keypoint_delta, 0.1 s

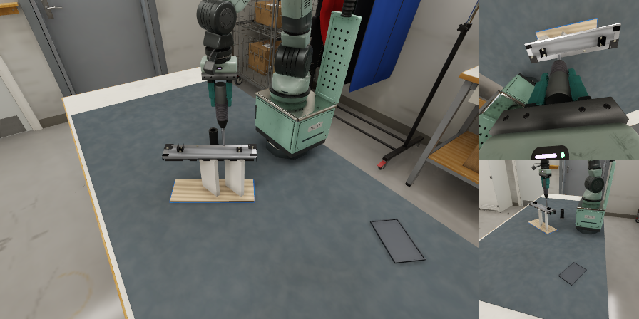R -53 364 700, 1 100 0, -100 1 0, 37. Camera 1482, 0 65 76, 100 0 0

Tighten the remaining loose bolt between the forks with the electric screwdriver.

R500504501490501501510500501
